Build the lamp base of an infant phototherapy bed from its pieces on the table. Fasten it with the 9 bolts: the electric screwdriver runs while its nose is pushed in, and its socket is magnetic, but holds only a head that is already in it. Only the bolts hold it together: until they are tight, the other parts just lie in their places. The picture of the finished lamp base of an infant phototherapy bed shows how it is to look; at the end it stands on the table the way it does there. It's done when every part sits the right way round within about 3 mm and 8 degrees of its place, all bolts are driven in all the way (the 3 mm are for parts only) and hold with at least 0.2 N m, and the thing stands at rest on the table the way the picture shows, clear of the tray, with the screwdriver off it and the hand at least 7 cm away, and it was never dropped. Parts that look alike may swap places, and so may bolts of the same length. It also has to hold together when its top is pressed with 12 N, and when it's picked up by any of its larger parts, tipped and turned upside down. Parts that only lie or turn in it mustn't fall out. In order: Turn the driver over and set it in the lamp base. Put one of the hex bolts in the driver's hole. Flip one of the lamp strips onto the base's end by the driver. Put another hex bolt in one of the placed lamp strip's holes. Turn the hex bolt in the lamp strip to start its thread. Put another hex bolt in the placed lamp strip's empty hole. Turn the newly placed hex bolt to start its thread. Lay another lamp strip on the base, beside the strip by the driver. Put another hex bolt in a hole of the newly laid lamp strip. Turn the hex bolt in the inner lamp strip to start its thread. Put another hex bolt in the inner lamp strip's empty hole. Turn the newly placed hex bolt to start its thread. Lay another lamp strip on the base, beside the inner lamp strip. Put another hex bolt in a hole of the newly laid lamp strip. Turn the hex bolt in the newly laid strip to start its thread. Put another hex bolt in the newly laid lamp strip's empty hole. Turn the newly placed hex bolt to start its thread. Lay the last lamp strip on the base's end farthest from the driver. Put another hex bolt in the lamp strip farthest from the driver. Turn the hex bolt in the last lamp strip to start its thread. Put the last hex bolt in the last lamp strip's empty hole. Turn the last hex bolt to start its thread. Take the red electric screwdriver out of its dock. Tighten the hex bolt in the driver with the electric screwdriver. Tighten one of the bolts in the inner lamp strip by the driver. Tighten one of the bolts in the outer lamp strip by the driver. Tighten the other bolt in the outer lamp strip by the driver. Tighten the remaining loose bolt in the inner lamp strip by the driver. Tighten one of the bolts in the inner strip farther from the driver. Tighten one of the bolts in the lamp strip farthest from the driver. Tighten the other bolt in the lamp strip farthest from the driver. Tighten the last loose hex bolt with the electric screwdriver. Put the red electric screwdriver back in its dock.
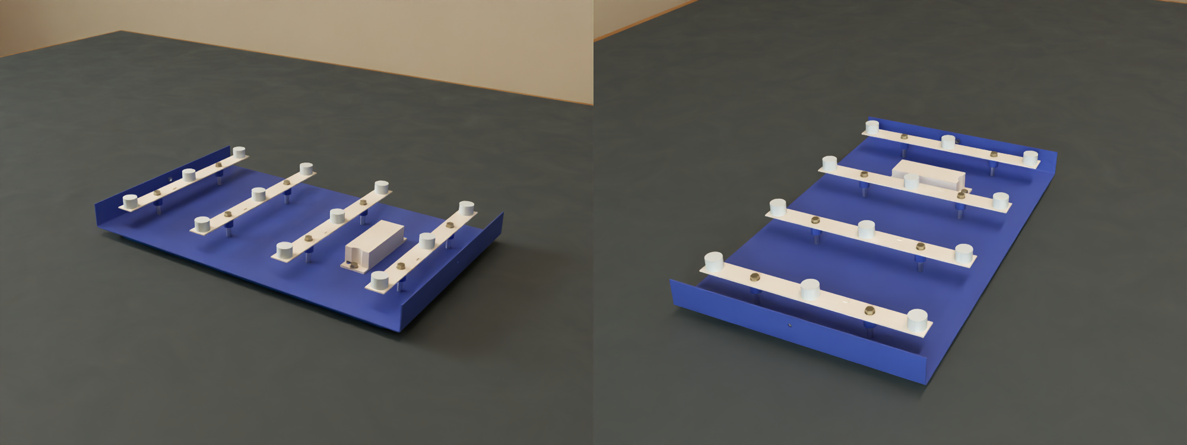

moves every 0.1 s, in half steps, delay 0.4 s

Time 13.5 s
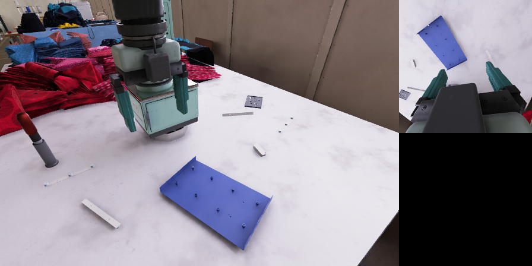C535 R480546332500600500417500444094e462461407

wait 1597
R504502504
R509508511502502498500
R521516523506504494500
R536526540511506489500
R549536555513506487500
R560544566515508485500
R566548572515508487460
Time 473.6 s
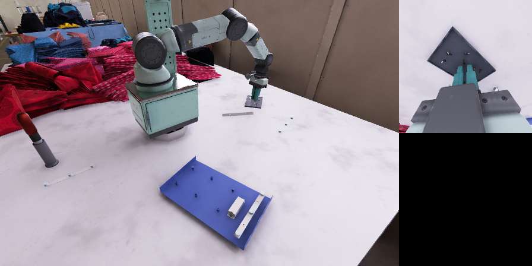C535 R580631523489599492560500420010e535526486

R500508500
hold
hold
hold
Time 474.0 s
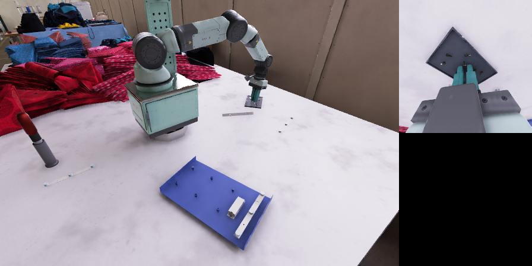C535 R580634523489599492560500420010e535527486

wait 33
R500500500500500500497
hold
R500500500500500500497
hold
hold
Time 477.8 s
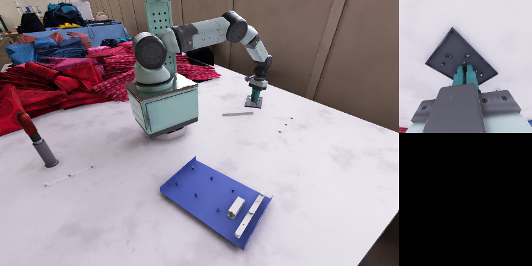C535 R580634523489599492560500420010e535528486

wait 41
R500496500
R500492500
R498480498
R498468496500504500500
R497460488500514498500
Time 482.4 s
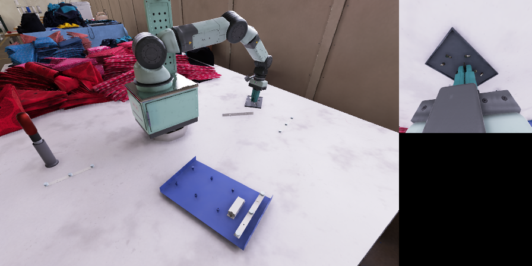C535 R580634523489599492560500420006e535528486

R495460480502526498500
R490470465502540498500
R487480451502556498500
R484488443502566496500
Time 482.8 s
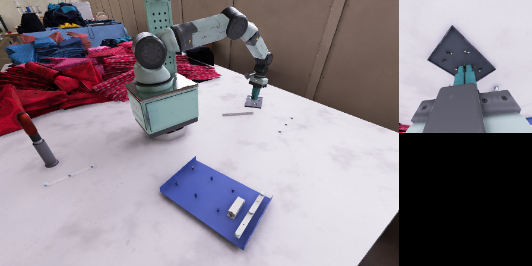C535 R580628522490599493556500417006e535522485

R482490439504570496500
R480490437504572498500
R480488433502574500500
R480488437502572502500
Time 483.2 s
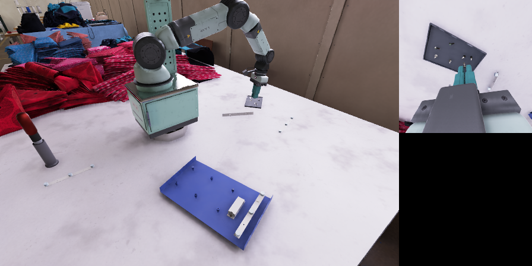C535 R577624515490599497529501404006e534514480

R480490435502572502500
R480492433504574504500
R482492433504574504500
R482492435502574506500
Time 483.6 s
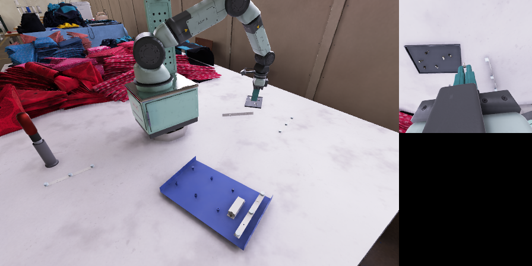C535 R574622502492600504478503402006e532503473

R480492437502574506500
R480494435501574508500
R480496435501572510500
R482496437501570510500
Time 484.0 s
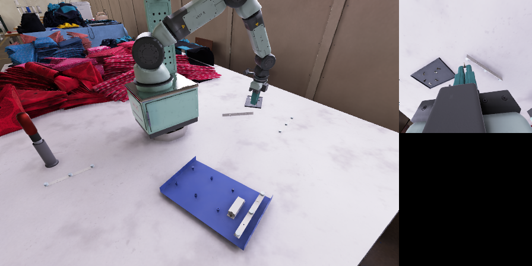C535 R570620488493599511432504427006e530496465

R480494437501572510500
R480494435501572510500
R482494433499572508500
R482496431498572506500
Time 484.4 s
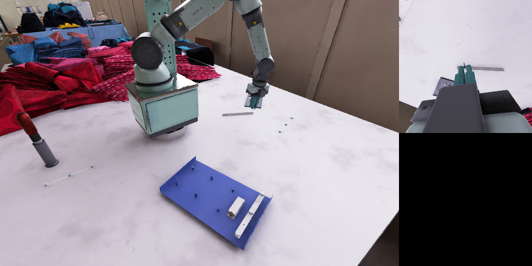C535 R566619474494599515404499472006e528491458

R482496433494570504500
R482496431492570501500
R482494433492570499500
R482494431492570498500
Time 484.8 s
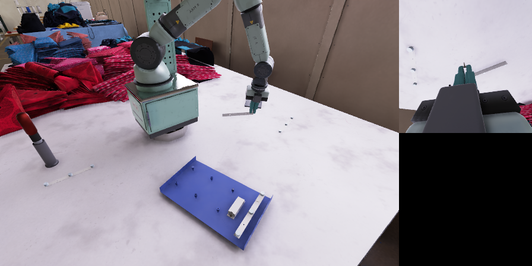C535 R562618461497598518403493523006e527488451

R484494431492570496500
R484498431492572496500
R486498433492572494500
R484498435493570490500
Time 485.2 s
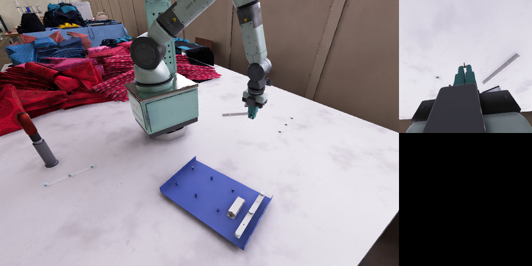C535 R558617447505599513426495567006e524484447

R482496433493570488500
R482496433495570486500
R484498431497570484500e465500392
R484500431499570482500
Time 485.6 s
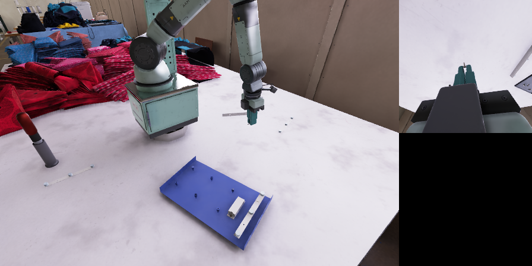C535 R555616433513599503469501595006e521482442

R484502429499570480500
R484502429499568478500
R485502425500566474500
R483502419498562472500
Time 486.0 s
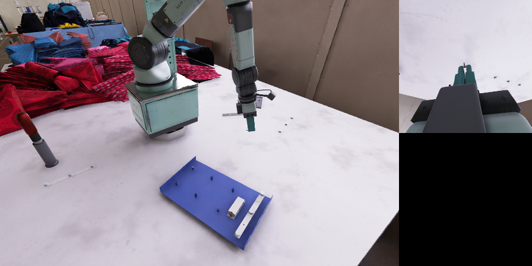C535 R552616419522597491519505598006e516480425

R479500413494558470500
R478500408490544471500
R476500402484530473500e443546422
R473502394475518476500e433556418
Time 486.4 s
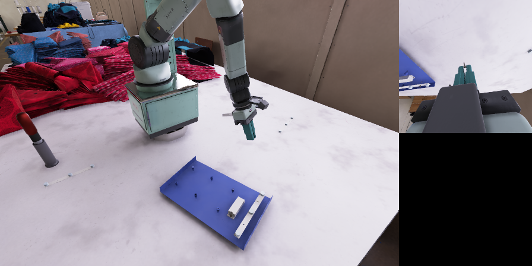C535 R549616403531592478563497578006e506485402

R471502392469510480500e429564419
R471500392465506482500
R469500392463504482500e434568440
R471500394461502482500
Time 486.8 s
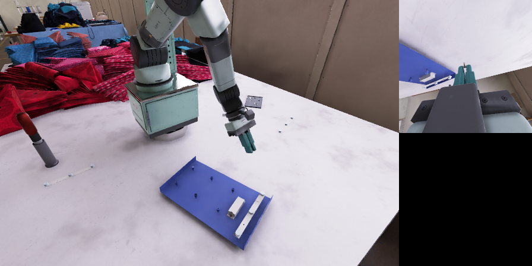C535 R544616384540583460581489558006e495493385

R469502390461504482500
R473502394461504482500
R473502392459504481500e442580464
R473504394459504483500
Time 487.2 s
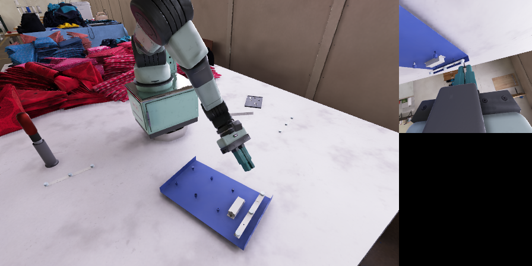C535 R537616359549561438582492556006e478509368

R472506402463506484500
R479514423471504488500
R483522445479502491500
R492524469486502495500
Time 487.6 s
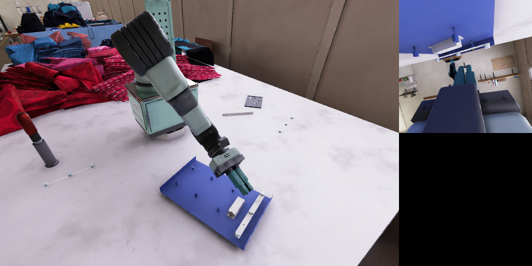C535 R532616339553539424583496556006e471519363

R497520488
R500512498
hold
hold
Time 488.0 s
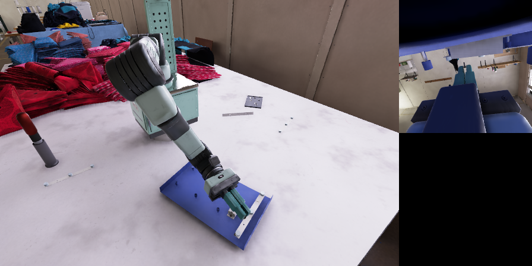C535 R528619325553519417584500554006e465533360

hold
hold
hold
hold
hold
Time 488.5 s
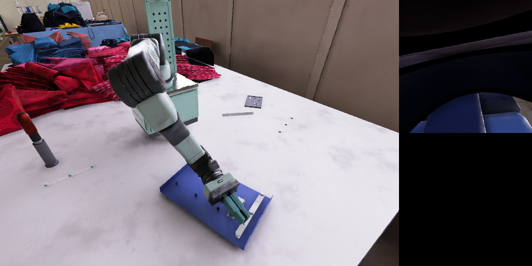C535 R528621324553518417585500553006e466537360

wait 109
R500502500
R500502498
R500504498
hold
R500504500
hold
hold
hold
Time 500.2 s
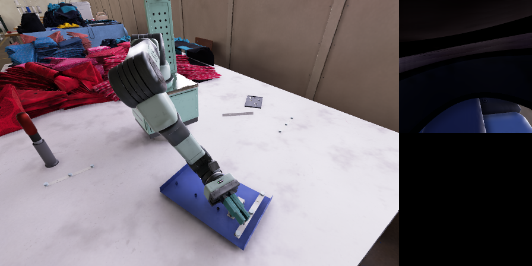C535 R528622324553518417585500553006e466537360

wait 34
R502500500
hold
hold
R502500500
hold
hold
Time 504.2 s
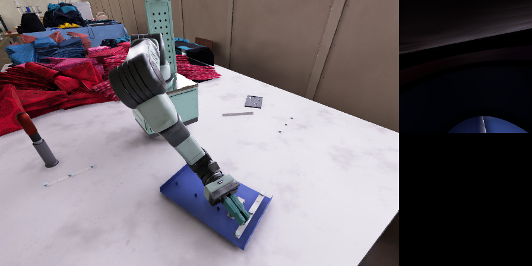C535 R528622324553518417585500553006e466538360

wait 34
R500500502
R498502504
hold
R500500500
hold
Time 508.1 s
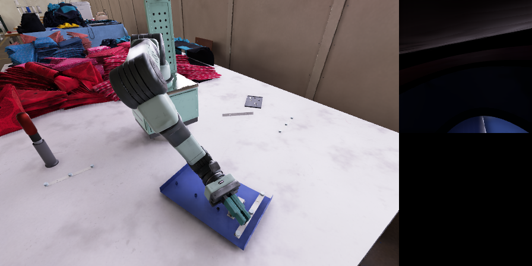C535 R529622324553518417585500553006e466538360

hold
hold
hold
hold
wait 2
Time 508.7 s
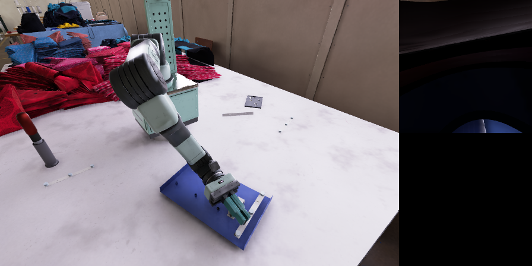C535 R529622324553518417585500553006e466538360

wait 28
R500502500
R500506500
R500506500
R500506500
hold
R500504500
hold
hold
